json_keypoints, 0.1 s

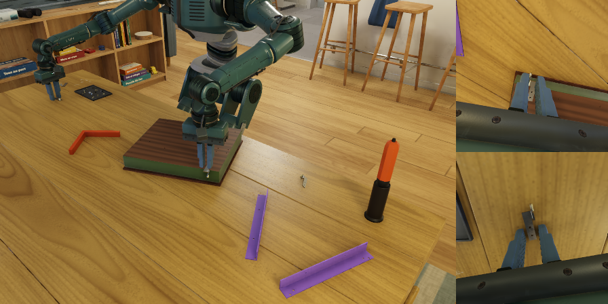R 465 -469 13, 0 0 -100, 98 19 0, 21. L 499 454 94, 2 0 -100, 43 -90 0, 11. Base. Camera 1113 1070 661, -64 -56 -52, -66 75 0
{"right": {"points": [464.9, -468.2, 132.6, 444.9, -472.4, 12.5, 485.3, -464.6, 12.6]}, "left": {"points": [497.5, 454.0, 213.6, 506.2, 440.3, 93.7, 492.8, 468.3, 93.5]}, "base": [0.0, 0.0, 0.000]}

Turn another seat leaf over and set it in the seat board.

{"right": {"points": [464.7, -468.3, 132.6, 444.8, -472.5, 12.6, 485.1, -464.7, 12.7]}, "left": {"points": [497.8, 453.9, 222.6, 506.4, 440.0, 102.7, 492.7, 468.5, 102.5]}, "base": [-0.1, -0.1, 0.000]}
